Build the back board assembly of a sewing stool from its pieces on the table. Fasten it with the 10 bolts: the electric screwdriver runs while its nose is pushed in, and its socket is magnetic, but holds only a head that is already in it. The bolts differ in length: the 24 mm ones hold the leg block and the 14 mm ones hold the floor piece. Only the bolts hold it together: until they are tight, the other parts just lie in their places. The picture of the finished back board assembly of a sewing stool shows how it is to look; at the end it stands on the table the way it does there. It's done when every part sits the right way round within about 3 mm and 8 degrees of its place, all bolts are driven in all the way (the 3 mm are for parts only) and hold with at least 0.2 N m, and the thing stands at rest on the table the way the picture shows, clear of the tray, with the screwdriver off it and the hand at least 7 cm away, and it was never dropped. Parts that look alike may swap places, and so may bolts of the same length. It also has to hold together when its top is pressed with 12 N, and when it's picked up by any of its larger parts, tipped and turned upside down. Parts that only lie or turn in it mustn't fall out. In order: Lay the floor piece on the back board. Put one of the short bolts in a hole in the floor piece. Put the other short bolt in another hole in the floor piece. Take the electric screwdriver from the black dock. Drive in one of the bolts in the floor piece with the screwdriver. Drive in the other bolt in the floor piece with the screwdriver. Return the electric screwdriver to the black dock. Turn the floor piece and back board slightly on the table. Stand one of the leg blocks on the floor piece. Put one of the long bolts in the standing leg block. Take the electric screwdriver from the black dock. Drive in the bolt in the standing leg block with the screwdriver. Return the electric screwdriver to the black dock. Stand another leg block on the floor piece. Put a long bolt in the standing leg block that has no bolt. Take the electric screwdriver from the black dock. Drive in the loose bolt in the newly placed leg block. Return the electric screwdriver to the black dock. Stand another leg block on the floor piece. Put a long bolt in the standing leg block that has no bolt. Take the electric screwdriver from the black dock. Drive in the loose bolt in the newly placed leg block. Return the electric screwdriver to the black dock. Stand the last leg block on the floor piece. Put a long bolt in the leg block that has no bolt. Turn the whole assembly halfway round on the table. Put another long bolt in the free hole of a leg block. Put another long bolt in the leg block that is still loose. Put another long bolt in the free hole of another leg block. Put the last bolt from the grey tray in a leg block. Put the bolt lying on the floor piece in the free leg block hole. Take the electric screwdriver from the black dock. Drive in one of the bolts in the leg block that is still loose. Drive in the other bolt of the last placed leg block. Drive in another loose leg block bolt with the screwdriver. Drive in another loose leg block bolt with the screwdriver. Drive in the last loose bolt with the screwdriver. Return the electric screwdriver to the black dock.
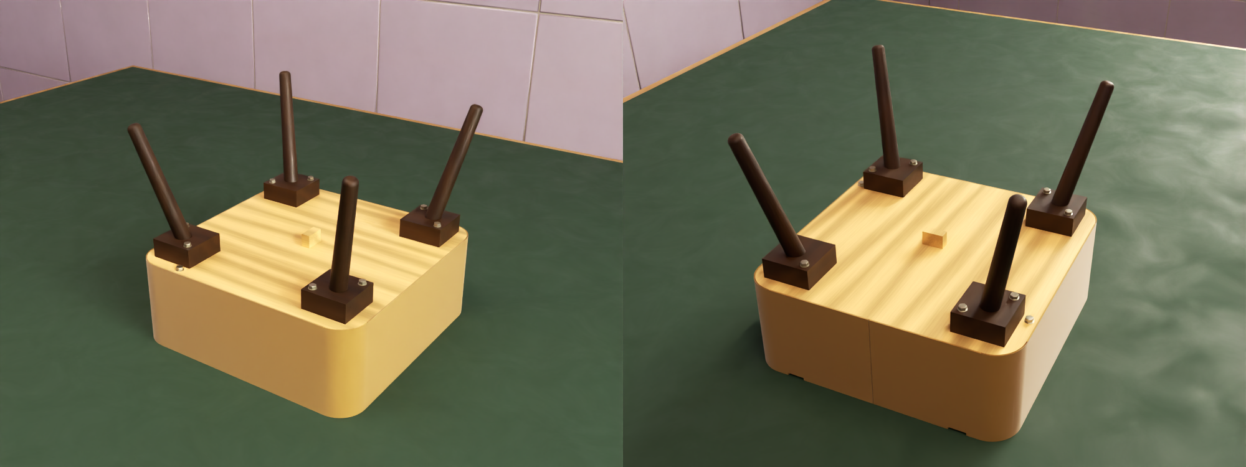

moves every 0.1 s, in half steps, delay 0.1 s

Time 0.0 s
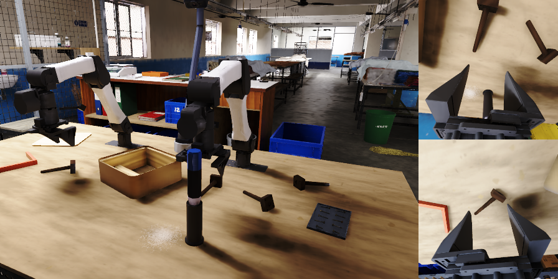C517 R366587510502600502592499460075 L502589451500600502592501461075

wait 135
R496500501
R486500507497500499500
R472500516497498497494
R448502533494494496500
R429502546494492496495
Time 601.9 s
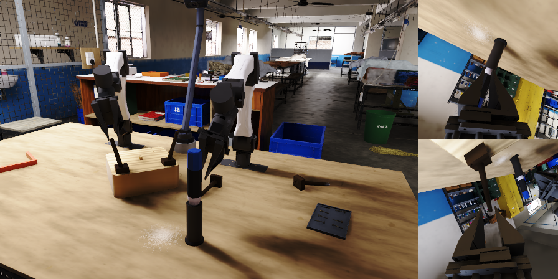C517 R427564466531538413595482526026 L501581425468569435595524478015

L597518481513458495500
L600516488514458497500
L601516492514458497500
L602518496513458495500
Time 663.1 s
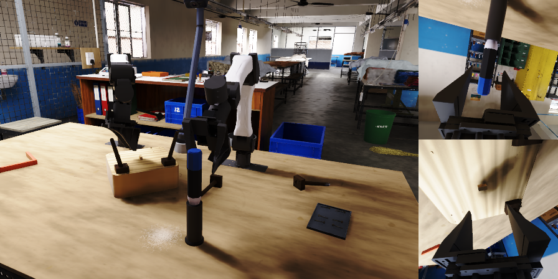C517 R436582487494595470552478417074 L496569413469543415594499465062

L500492477496498499493
L500494470
L497494463494498500497
L497496461
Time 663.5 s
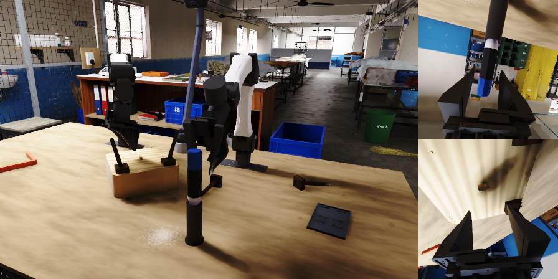C517 R436582487494595470552478417074 L495569411469543415594500465052

L495496462
L496498463
L497498467496500499497
L498500469497500499507
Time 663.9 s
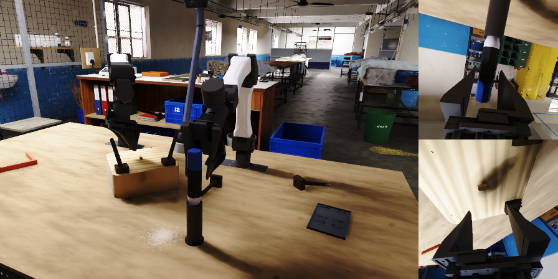C517 R436582487494595470552478417074 L493570405469542415594499466046

L499500473
L498498477
L499498485
L500498489497500499500
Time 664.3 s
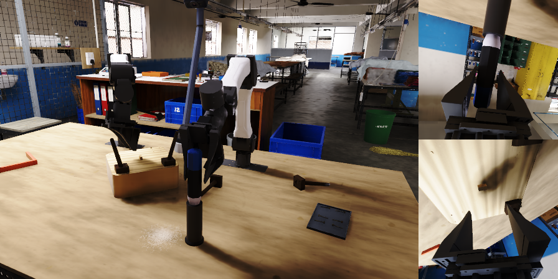C517 R436582487494595470552478418074 L493570402469541414594499466046

hold
hold
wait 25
L501500491497500499460
L501500491497500499460
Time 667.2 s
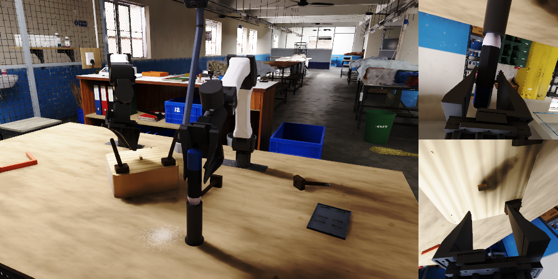C517 R436582487494595470552478417074 L493570402469541414594499466046

L504500492499498498466
hold
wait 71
R497504499501500502487 L504496492497498499500
R497502492500496500500 L503470490492498501500
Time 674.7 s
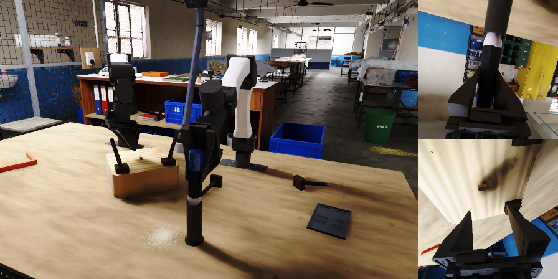C517 R436582487494595470552478418074 L492570402469541414594499465034

R499498485496490499463 L502440489484498503500
R498494477493480498500 L502414487479498505500
R494492472490474497476 L500390483475498507500
R493488473489474498500 L498378484473498507500
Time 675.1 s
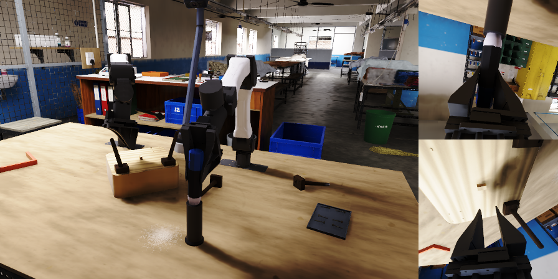C517 R435581485496595469557476421028 L492569402469541414594499465034

R496486476489478498491 L498374482
R497482480489478498500 L496372482471500508500
R496480482487478498495 L494368483
R490484484485474501500 L491356486468500507500
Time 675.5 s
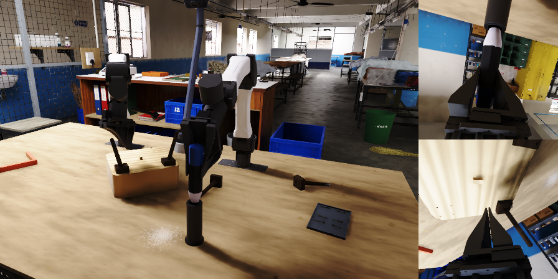C517 R434580482502593463568472432003 L492566402469542415594499465034

R488486489484468502500 L495348485
R484492497482464502500 L492350484470500506500
R483494500480462505500 L490354482474500505500
R481496500479460505500 L490354482
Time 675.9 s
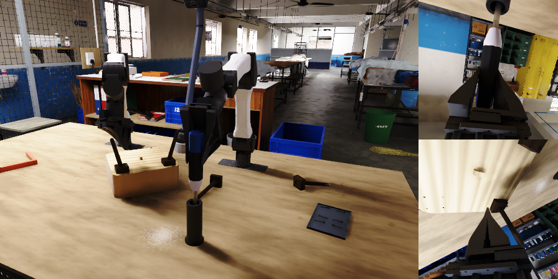C517 R432580480509589456582468452000 L492555402469542415594498465034

R482496502479460505500 L486360484474500505500
R480498503477464506500 L474376492476506504500
R480500503477466508500 L459392504478512504500
R480500503476466511500 L443404524479518505500
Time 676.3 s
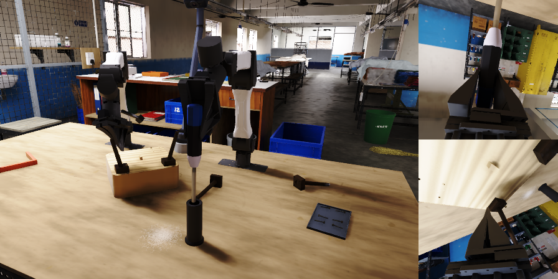C517 R428581480516584448592468477000 L490541402468540414593496464034

R480498503476464511500 L428410542477524508500
R478498504474466511500 L410418557477528508500
R478498504474468511500 L399414568476532511500
R478498504475468513500 L398412577477536512500
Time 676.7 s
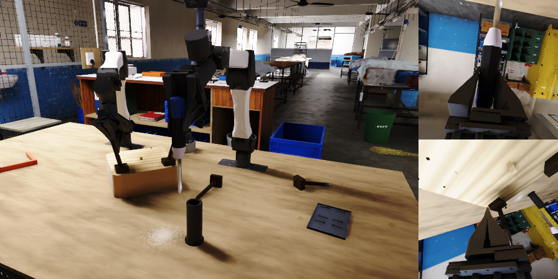C517 R425582480521578442596473499000 L479541409459542419588496453034

R478498504473468514500 L401414580475536513500
R479498505471468514500 L410420576477534512500
R481500507472468516500 L415426577479532514500
R483498506474472516500 L416428581480532516500
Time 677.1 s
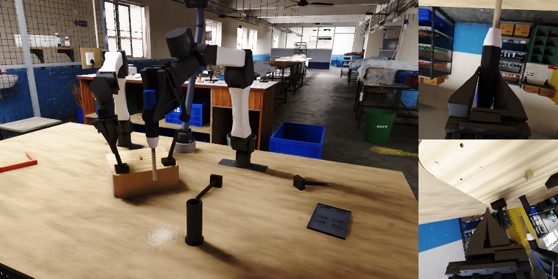C517 R421583481528570434596486525000 L459538425441542431575496434034

R486500503477476514500 L418428591480534516500
R489512500482482510500 L423426593480534516500
R494524496490488508500 L431422592481534517500
R502526495495492504500 L439424598481534517500
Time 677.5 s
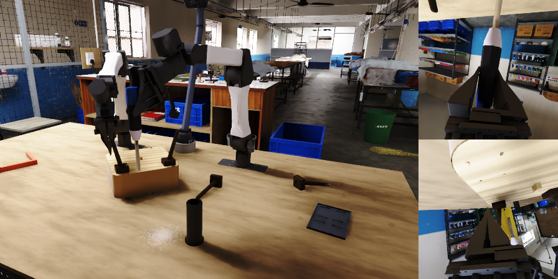C517 R418585481531564430592498539000 L445539441429542444560497420034

R509522490 L443426603481534519500
R507524491 L447426595482532521500
R505526496 L451426577481528524500
L461430546481522524500
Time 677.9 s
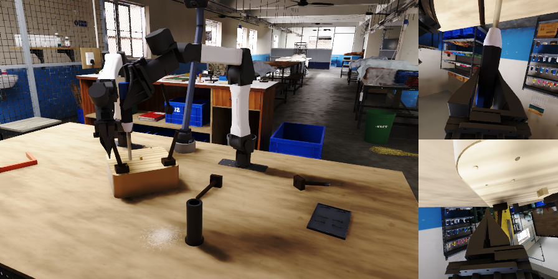C517 R419587479532563429591501541000 L436538459419541459544497410034

L471438521480514522500
L480450497481506519500
L486458479485502518500
L484456480
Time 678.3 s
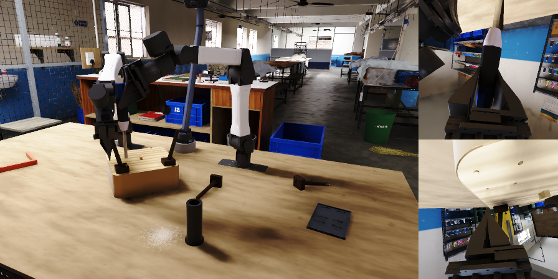C517 R419587479532563429591500541000 L433540463416541464538497408034

L484452478
hold
L486454484
hold
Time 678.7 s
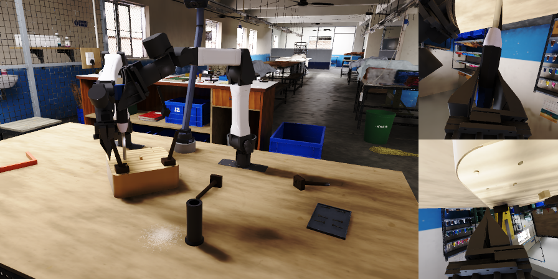C517 R419587479532563429591500541000 L433540461416540464538497408034

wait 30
R503514503
hold
hold
hold
hold
hold
hold
hold
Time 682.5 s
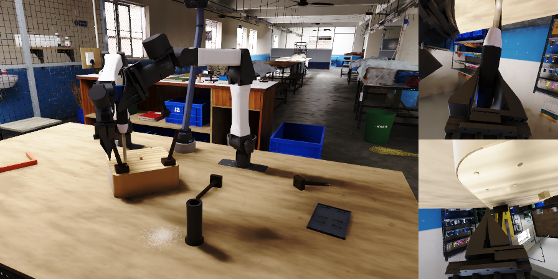C517 R419588479532563429591500541000 L433541461416540464538497408034

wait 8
L488442489483502519500
L490432491482502521500
L493432492
L494434494
L494436494
L493434492
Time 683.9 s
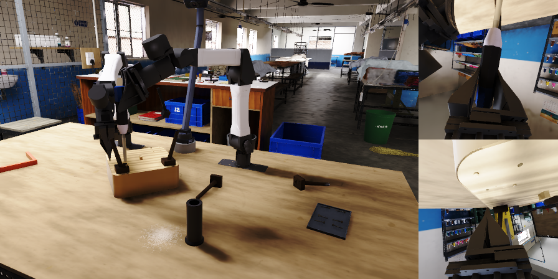C517 R419588479532563429591500541000 L433542461416541464538497408034

L493432492
L493432492
L494432494
L494432494
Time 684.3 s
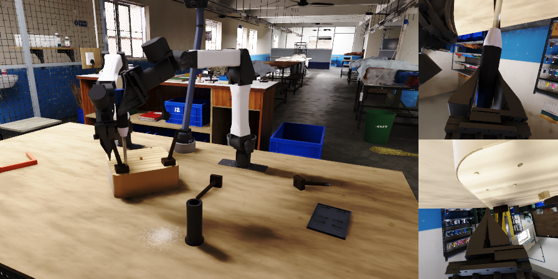C517 R419588479532563429591500541000 L433544461416541464538497408034

L494434496484502521500
L494440496
L496446495487502517500
L496452495488502515500
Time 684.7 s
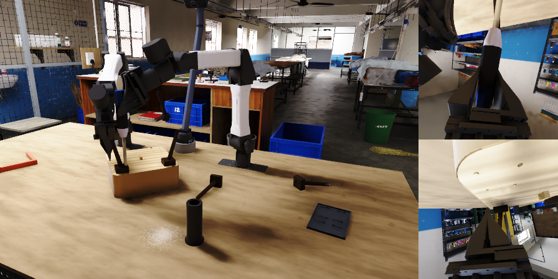C517 R419588479532563429591500541000 L433544461416540464538497408034

L496452495
hold
hold
hold
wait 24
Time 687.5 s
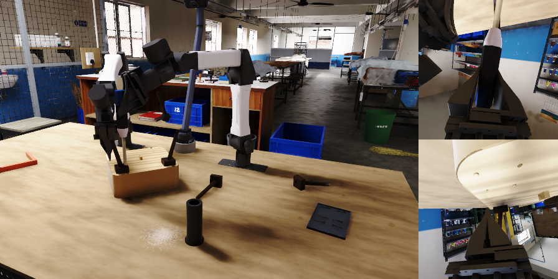C517 R419588479532563429591500541000 L433544461416540464538497407034

hold
hold
hold
hold
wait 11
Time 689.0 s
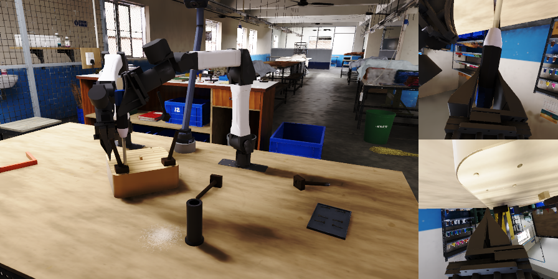C517 R419588479532563429591500541000 L433544461416540464538497407034

hold
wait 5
L497456497
L500470500493502509500
L501482504498502505500
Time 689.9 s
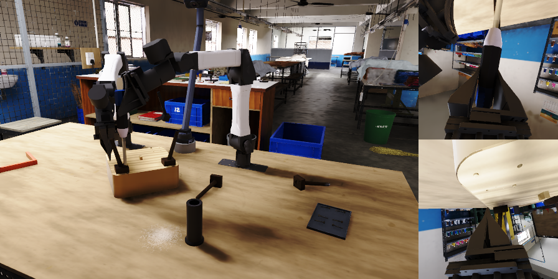C517 R419588479532563429591500541000 L433544461416540464538497407034

L502482506
L502482506
L502482506
L503482508
